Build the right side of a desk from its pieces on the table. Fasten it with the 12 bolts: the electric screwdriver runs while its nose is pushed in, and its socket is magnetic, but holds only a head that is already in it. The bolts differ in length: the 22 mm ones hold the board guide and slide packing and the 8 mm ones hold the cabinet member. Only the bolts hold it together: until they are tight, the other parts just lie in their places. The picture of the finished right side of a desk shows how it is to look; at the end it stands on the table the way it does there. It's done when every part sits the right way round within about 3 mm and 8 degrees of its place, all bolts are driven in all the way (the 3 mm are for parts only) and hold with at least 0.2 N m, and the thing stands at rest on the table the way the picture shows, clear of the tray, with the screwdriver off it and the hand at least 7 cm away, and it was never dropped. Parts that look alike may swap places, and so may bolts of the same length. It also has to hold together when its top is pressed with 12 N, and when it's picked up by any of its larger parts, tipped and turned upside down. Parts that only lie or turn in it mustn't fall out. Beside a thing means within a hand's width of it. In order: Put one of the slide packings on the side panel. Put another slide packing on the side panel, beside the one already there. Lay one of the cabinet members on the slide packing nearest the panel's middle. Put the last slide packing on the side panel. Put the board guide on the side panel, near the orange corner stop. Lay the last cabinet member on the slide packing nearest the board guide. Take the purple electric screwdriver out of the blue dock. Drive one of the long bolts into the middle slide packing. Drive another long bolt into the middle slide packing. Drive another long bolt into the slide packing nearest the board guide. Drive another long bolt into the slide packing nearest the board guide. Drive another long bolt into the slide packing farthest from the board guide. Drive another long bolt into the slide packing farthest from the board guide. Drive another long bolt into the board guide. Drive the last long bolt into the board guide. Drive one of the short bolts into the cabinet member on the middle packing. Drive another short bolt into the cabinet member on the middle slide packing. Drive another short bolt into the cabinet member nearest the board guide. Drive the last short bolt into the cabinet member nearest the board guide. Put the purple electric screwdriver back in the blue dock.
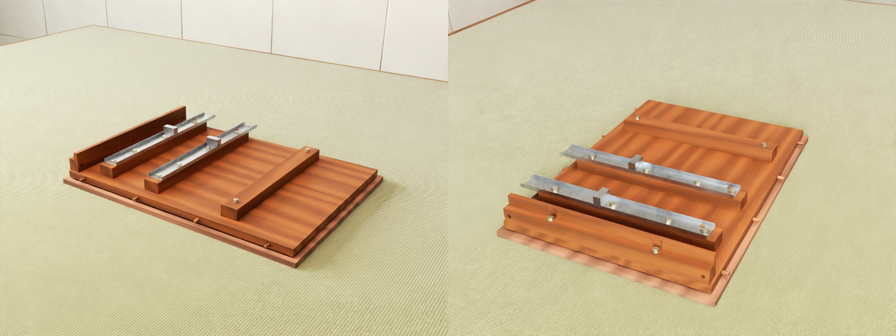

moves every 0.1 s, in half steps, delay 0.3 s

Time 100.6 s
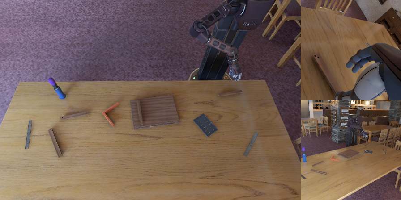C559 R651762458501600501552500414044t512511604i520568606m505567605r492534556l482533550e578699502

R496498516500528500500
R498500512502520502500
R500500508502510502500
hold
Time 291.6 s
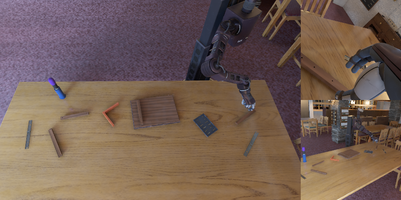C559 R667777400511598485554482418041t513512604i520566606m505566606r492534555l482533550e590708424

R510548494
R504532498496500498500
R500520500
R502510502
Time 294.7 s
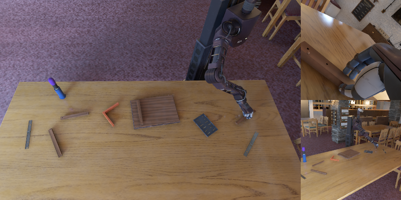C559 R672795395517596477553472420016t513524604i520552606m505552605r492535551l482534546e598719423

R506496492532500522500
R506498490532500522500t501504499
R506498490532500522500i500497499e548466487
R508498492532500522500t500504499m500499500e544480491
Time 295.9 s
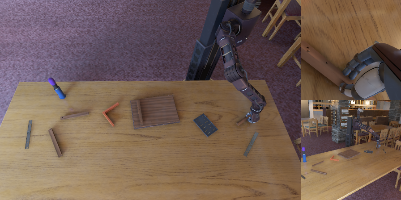C559 R674794390474588540548548427013t513525604i520550605m506552605r492535551l482534546e623707418

R504498502512500508500
R502498502
hold
hold
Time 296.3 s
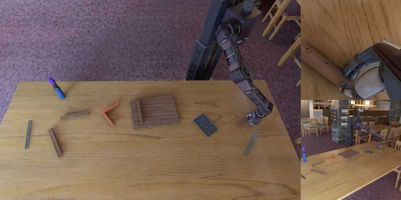C559 R674794390467578553543563435013t513525604i520550605m506552605r492535551l482534546e633713420

hold
hold
R500498502498500500500m500498499
R500498500492500496500t500502500i500501500m500499499r500500501l500500501
R502496498486500492500t500498500i500505500m500503499r500500502l501499502
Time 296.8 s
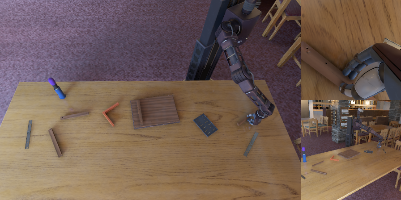C559 R674794390466577554543563435013t513525604i520550605m506552605r492535551l482534546e633713420

R504494498478500486500t500497501i500506501m500505500l500499503
R504492496472500482500t500494500i500508500m500507500r500500502e456466489
R504492496466500479500t500496500i500505500r500500502
R504492496466500477500t500496500i500505500m500504500l500500501
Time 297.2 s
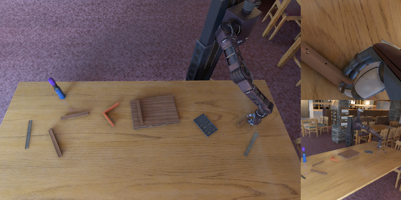C559 R675794389470583547545556430018t513524604i520554605m506554605r492535553l482533548e629710419

R506494498468500476500t500497500r500499501e456490499
R506494498468500478500t500496500i500504500m500504500
R504496498468500478500
R504494496468500478500t500495500i500505500m500505500
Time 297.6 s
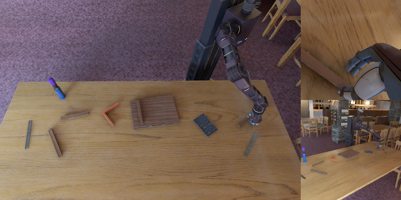C559 R676793387485596524553528420030t513518604i520561605m506561605r492534555l482533550e620705417

R506490496472500480500
R504488498478500486500t500496500i500504500m500504500
R498490508t500497500
R490496514
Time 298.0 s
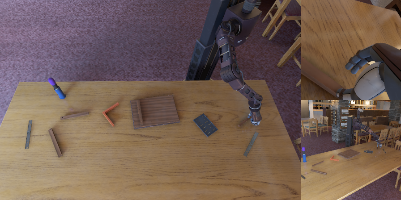C559 R678792385497600506555507417039t513514604i520566605m506566605r492534555l482533550e613707418

R488506518
R490512516
R496516510
R502514500
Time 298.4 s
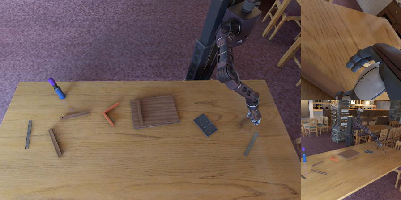C559 R676791387500600501555501416044t513511604i520568605m506568605r492534555l482533550e609709419

R508508492
R510502488
R512498488
R510496486
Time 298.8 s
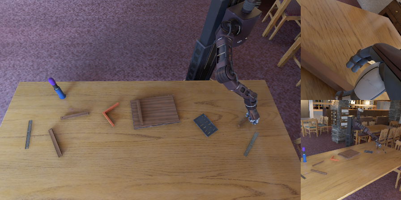C559 R676794387500600501555501416044t513511604i520568605m506568605r492534555l482533550e609711419

R512496486498500500500
R510494488
R510490490
R506482494
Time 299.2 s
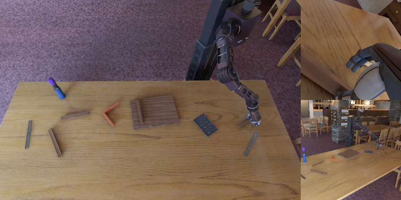C559 R679794384500600501555501416044t513511604i520568605m506568605r492534555l482533550e612711419

R502468500
R492454510
R478442526
R467432541e442456503
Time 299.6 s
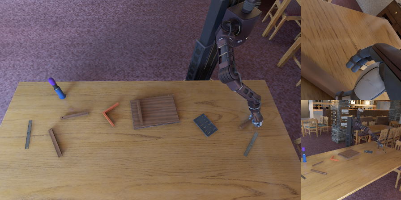C559 R680789383500600501555500416044t513511604i520568605m506568605r492534555l482533550e612709418

R457426553
R453422559
R453422559
R459428555e438460521
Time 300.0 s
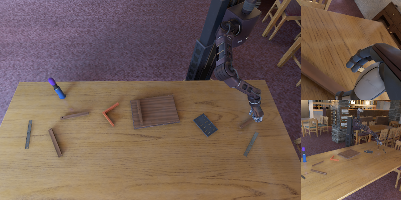C559 R673776390500600500555500416045t513511604i520568605m506568605r492534555l482533550e602701419

R469442544
R478458530
R488482516
hold
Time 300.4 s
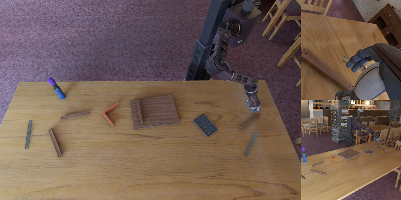C559 R665764399500600500555500416045t513511604i520568605m506568605r492534555l482533550e590694423

hold
hold
hold
R502498504
hold
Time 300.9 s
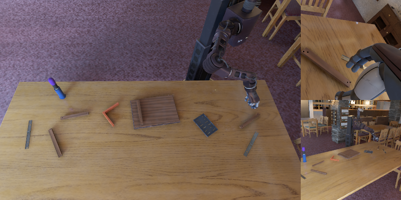C559 R664762401500600501555500416045t513511604i520568605m506568605r492534555l482533550e587693424

hold
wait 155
B499497503
B498488512
B496475524
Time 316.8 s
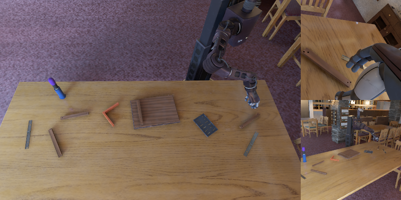C559 R664762401500600501555500416045t513511604i520568605m506568605r492534555l482533550e588693424

B495462536
B493453545
B493447550
R500500500 B493448550
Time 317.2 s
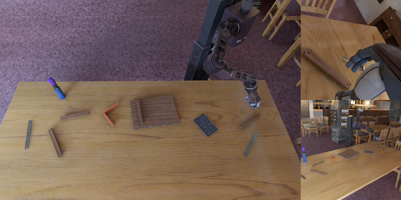C559 R664762399500600500560500420045t513511604i520568605m506568605r492534555l482533550e585693417

B494452546
B494459540
B496470529
B497484516
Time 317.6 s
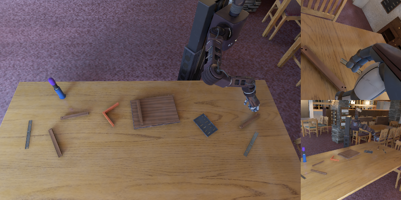C559 R662762393500600501571500429045t513511604i520568605m506568605r492534555l482533550e583693400

hold
hold
hold
hold
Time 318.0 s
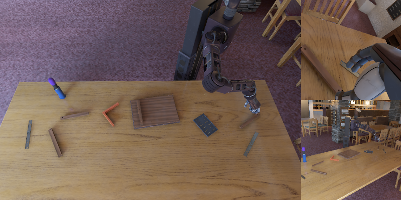C559 R662762391500600501575500434045t513511604i520568605m506568605r492534555l482533550e583693393

hold
hold
hold
hold
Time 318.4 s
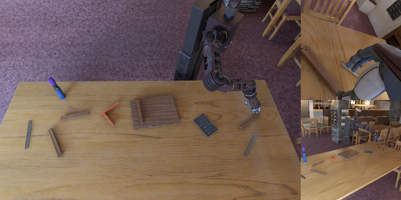C559 R662762392500600501575500434045t513511604i520568605m506568605r492534555l482533550e582693394

hold
hold
hold
hold
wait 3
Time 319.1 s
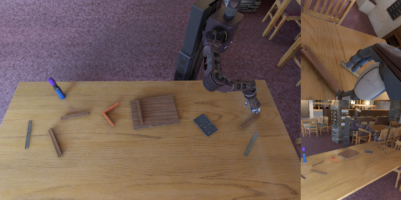C559 R662762392500600501575500434045t513511604i520568605m506568605r492534555l482533550e582693394

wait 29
R504506502498502498500
R510514500496504496500t500501500i500499500m499499500
R518530498492508492500
R526544496488512488500t500501500m500498500
R534562493482516484500i500499500m500499500
R542574491478520480500t500501500i500499500m500499500
R542582493476522480500t500505500i500498500m500498500e562576509
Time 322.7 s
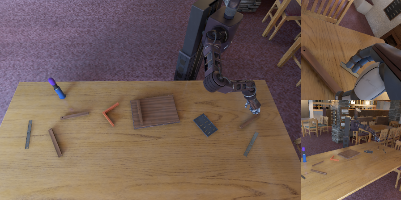C559 R664766391503600497572495431043t513512604i520567605m505567605r492534555l482533550e586698393

R540582493478520480500t500501500i500499500m500499500
R532574496484516484500
R522564498488510490500m500501500
R510548500492506494500
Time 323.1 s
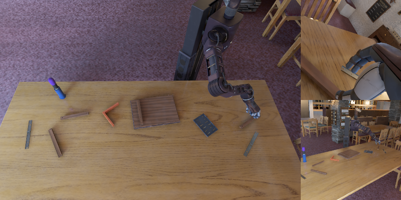C559 R672780389514597482561477424039t513514604i520566605m505565605r492534555l482533550e597712395

R504532500
R500518500
R500510502e506500502
R500504502
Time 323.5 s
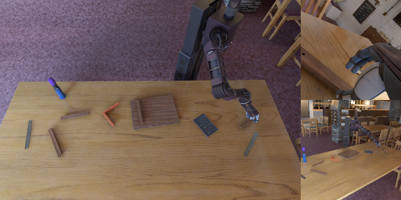C559 R676792388519595474554468422040t513513604i520565605m505566605r492534555l482533550e602721398

hold
hold
Rt500502500i500498500m500498500
Rt500505500i500495500m500495500
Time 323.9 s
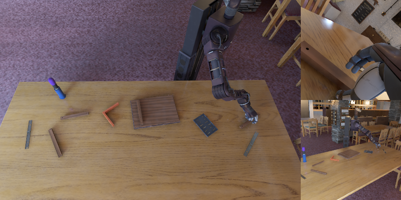C559 R676794387519595474554468422040t513513604i520565605m505566605r492534555l482533550e603721398

Ri500495500
Rt500504500i500495500m500495500
Rt500504500i500495500m500495500
Ri500495500m500495500
Rt500504500i500495500m500495500
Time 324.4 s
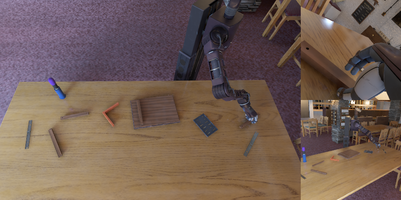C559 R676794387519595474554468422030t513518604i520560605m505561605r492534555l482533550e603721398

Rt500504500i500495500m500495500
Rt500504500i500495500m500495500
R500500502t500504500i500499500m500495500
Rt500504500m500495500
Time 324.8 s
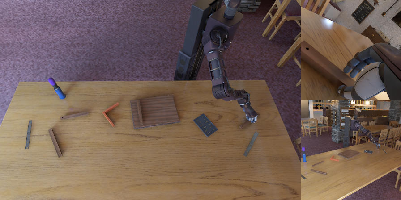C559 R676794387519595474554468422020t513522604i520554606m505554605r492534555l482533550e603721398

Rt500504500m500499500
Rt500503499i500497499m500498498
Rt500503499i499496499m500497498r500501498l501500498
Rt500504499i499496499m500495498r500500498
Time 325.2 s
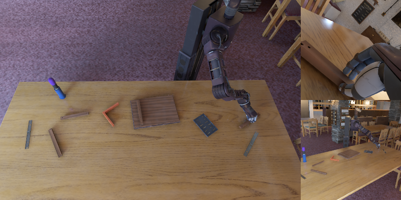C559 R676794387519595474554468422014t513525605i520553605m505552606r492534555l482533550e603721398

Rr500500497l500500498
Rm500496499r500500498l500500498
hold
Rr500501499l500501499
R502500502504500502500
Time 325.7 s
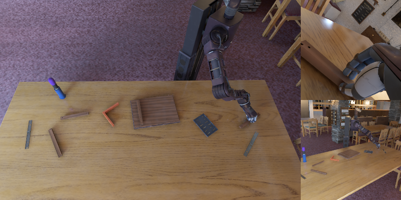C559 R676794387519595474554468422013t513525604i520550605m505552605r492534552l482533547e603721398

R502498500508500506500
R504498496516500512500
R504498492524500518500
R506496492530500520500
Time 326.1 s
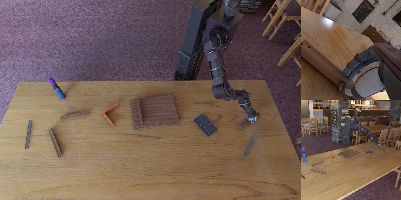C559 R676794387517596477555472421013t513525605i519550605m506552606r492535551l482534546e603720398

R506496492530500520500
R506498492530500520500i500498500
R506498492532500522500
R506498492532500524500e534466497
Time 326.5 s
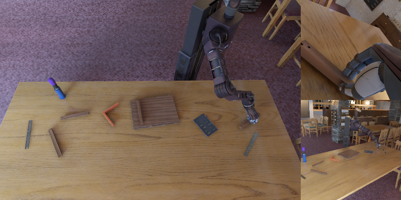C559 R677794386505600494557492418013t513525605i519550605m506551606r492535551l482534546e605715396

R506498492530500522500
R508498492530500522500
R506498492530502522500
R508498492532502522500
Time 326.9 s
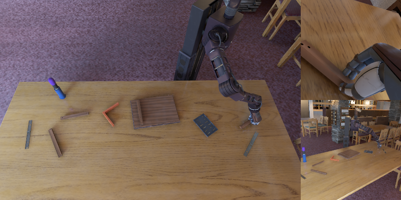C559 R678794385489598517556521420013t513525605i520550605m506551606r492535551l482534546e611709396

R508498494530500520500
R508500494530500522500
R506500494530500522500
R506500496528500520500
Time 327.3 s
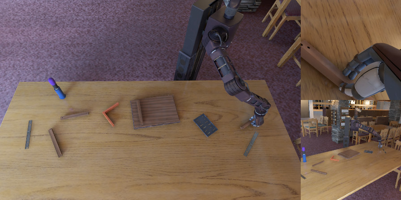C559 R678794383477591535551542425013t513525605i520550605m506551606r492535551l482534546e619710398

R504500498522498514500
R502500500512498508500
hold
R500500502500500502500
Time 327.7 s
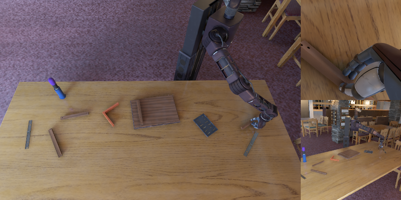C559 R679794383466579551545562435013t513525605i520550605m506551606r492535551l482534546e629715404

Rt501505499
hold
hold
Rt501503499m500497499
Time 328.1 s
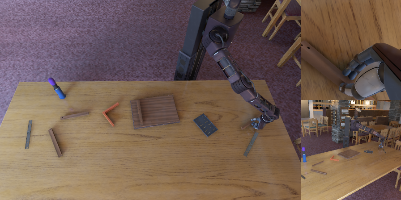C559 R679794383465577553544564437013t513525605i520550605m506551606r492535551l482534546e631716405

R500496500494500496500t500501500i500499500m500499500
R500496498488500490500t500499500i500501500m500501500
R502494498478500486500t500497500i500503500m500503500
R502492498472500482500t500499500i500501500m500501500e458464471
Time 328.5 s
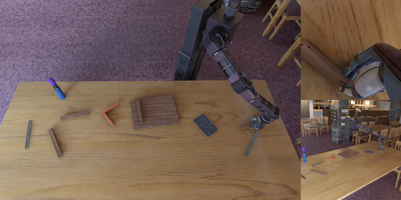C559 R679794382465578552544563436013t513525605i520550606m506552606r492535551l482534546e630716405

R504492498468500478500t500495500i500507500m500506500r500500501l500500501
R504492498468500476500i500507500r500500502
R504492496468500476500t500495500i500508500m500507499r500499502l500500501
R504492496468500476500r500499502l500500501
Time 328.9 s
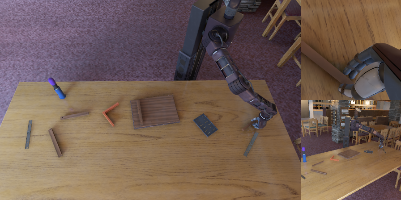C559 R680793381474589538550546427018t513523605i520553606m506554606r492535551l482534547e623710400

R504494498466500477500t500496500i500505500m500505500r500499502l500499503
R504494498468500476500t500496500i500504500m500504500r500500502
R504492498472500478500t500495500i500505500m500505500
R504490498480500484500t500495500i500504500
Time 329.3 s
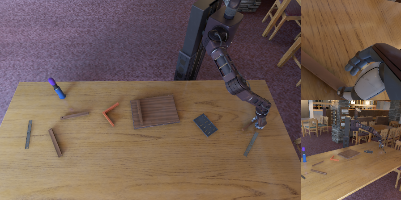C559 R682792379489598517556520419031t513518605i520561606m506562605r492534554l482534548e616707397

R498492504488500492500t500496500i500503500m500503500
R492494512494500496500
R488502518e492500498
R488510518
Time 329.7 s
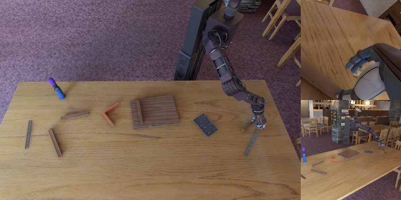C559 R682790378500600502557502418042t513512605i520567606m506567605r492534555l482533550e612708396

R494516510
R500518502
R506510494
R510502490
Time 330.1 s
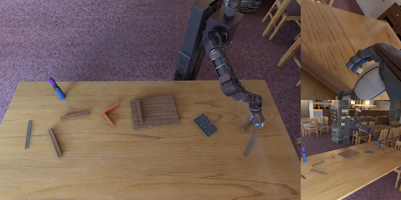C559 R680792381501600501557500418044t513511605i520567606m506567605r492534555l482533550e611709396

R510496488
R510494488
R510494488
R510494488
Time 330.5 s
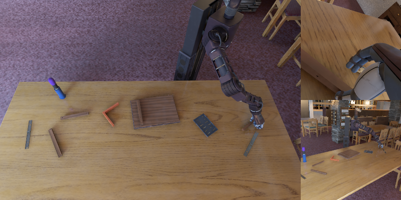C559 R682794379501600501557501418044t512511605i520567606m506567605r492534555l482533550e613710397

R510494490
R508488490
R504476496
R496462504
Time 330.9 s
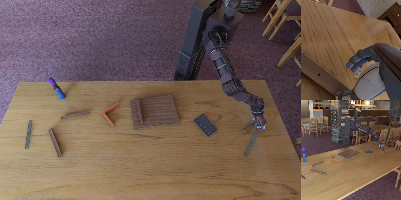C559 R684793376501600501557501418044t512511605i520567606m506567605r492534555l482533550e614710397

R482446522e474460486
R469432536
R457424549
R453420555
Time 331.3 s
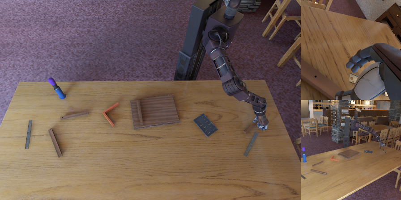C559 R683784377501600501557500418044t512511605i520567606m506567605r492534555l482533550e612705395

R453422559
R455428557e454456495
R463442547
R471456534
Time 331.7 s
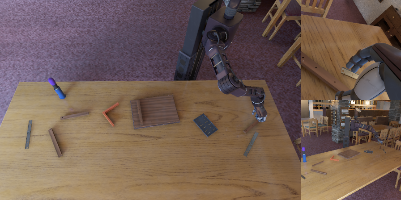C559 R673769388502600501557500418044t513511605i520567606m506567605r492534555l482533550e601697393

R484476520
R494488510
hold
hold
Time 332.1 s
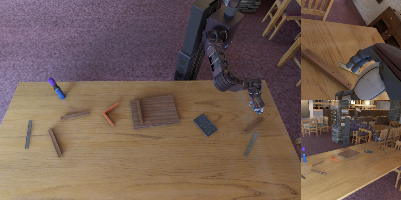C559 R669762393501600501557500418044t513511605i520567606m506567605r492534555l482533550e595691393

hold
R500500502
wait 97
B501501500
B507507500
B517518500
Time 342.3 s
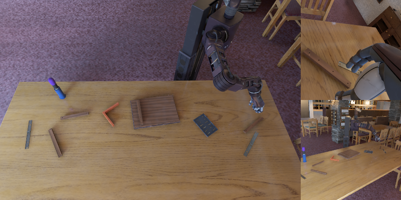C559 R668762393501600501557500418044t513511605i520567606m506567605r492534555l482533550e595691393

B526527500
B528529500
B523523500
B512512500
